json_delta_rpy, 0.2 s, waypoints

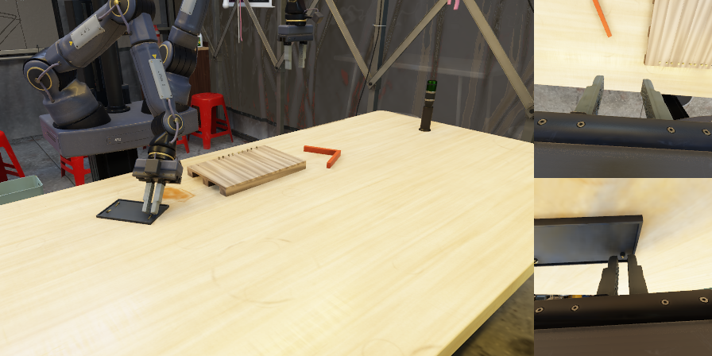R 530 -136 25, 44 -50 -74, 75 66 0, 11. L 399 451 302, 0 0 -100, 1 -100 0, 48. Base. Camera 1380 -455 477, -72 57 -40, 63 78 0

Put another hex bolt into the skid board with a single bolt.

{"right": {"position": {"x": 0.4, "y": -2.8, "z": -1.6}, "rotation": {"roll": -0.1, "pitch": 0.1, "yaw": 1.0}}, "left": {"position": {"x": 0.0, "y": -0.1, "z": 0.0}}}
